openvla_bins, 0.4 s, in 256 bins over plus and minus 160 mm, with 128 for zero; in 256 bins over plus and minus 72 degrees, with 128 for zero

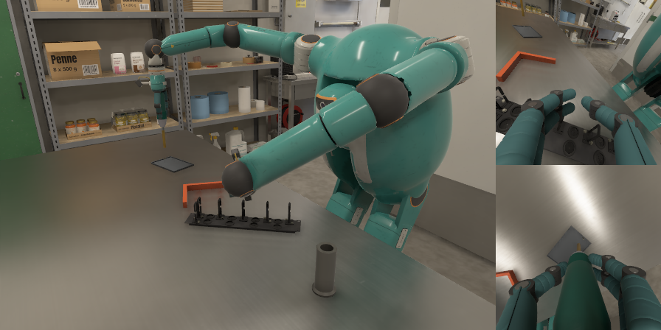R -330 -196 1372, 2 94 35, -3 -35 94, 27, tips 0 -22 145, 12 22 146, -12 22 146. L 1 56 952, 8 12 99, 97 -25 -5, 8, tips 0 13 146, 12 -12 147, -12 -12 147. Base. Camera 1259, -2 -93 -36

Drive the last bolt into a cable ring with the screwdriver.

132 146 145 129 143 133 24 128 128 128 128 128 128 128 128 128 128 128 128 128 128 128 17 128 128 128 128 128 128 128 128 128 128 128 128
